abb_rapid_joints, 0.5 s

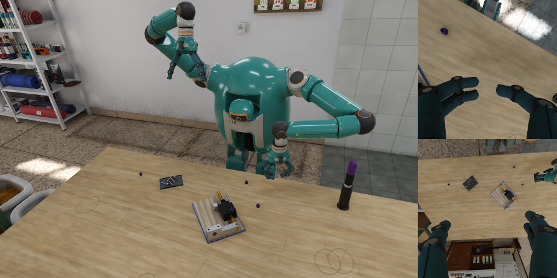R joints -27 147 87 97 -52 100 151, 344 -159 542, 26 0 -96, 0 100 0, 126, tips 0 -75 146, 12 74 147, -12 74 147. L joints 59 67 -59 131 75 -87 8, 328 209 106, 1 -1 -100, -40 92 -1, 26, tips 0 22 129, 12 -21 131, -12 -21 130. Torso joints 479. Base. Camera 1276 358 906, -77 -37 -53, -38 92 -9
T_ROB_R: MoveAbsJ [-26.8,146.6,86.7,96.6,-51.9,99.7,151.1], vmax, fine, tool0;
T_ROB_R: g_MoveTo 126.1;
T_ROB_R: Set_thumb [0.0,-74.9,145.6];
T_ROB_R: Set_index [11.5,73.6,146.7];
T_ROB_R: Set_middle [-11.5,73.7,146.7];
T_ROB_L: MoveAbsJ [58.7,67.2,-58.7,131.2,74.5,-87.5,8.3], vmax, fine, tool0;
T_ROB_L: g_MoveTo 26.5;
T_ROB_L: Set_thumb [0.0,22.2,129.2];
T_ROB_L: Set_index [11.5,-21.5,130.8];
T_ROB_L: Set_middle [-11.5,-21.3,130.5];
Set_torso [478.6];
Set_base [0.0,0.0,0.0];

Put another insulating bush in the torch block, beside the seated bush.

T_ROB_L: MoveAbsJ [59.3,49.1,-66.9,129.6,63.2,-91.0,17.1], vmax, fine, tool0;
T_ROB_L: g_MoveTo 26.8;
T_ROB_L: Set_thumb [0.0,22.2,129.3];
T_ROB_L: Set_index [11.5,-21.6,130.7];
T_ROB_L: Set_middle [-11.5,-21.1,130.4];
Set_base [0.1,-0.1,0.0];
